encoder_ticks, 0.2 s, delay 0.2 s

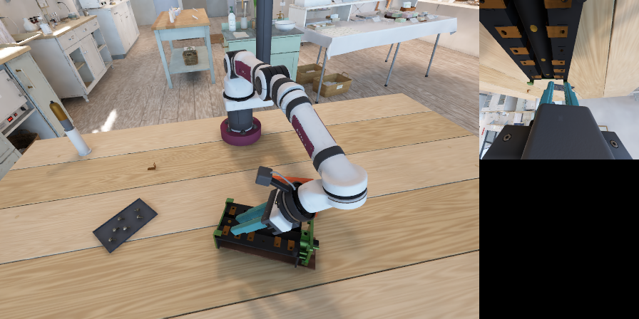R joints -7 76 31 -80 123 -93, 498 -90 113, -30 -64 -71, 87 -49 7, 21. Camera 762 -117 539, -74 10 -66, 17 98 -4
1974,2907,2401,1139,3443,995,21

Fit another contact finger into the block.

2074,2694,2727,1354,3191,1501,15
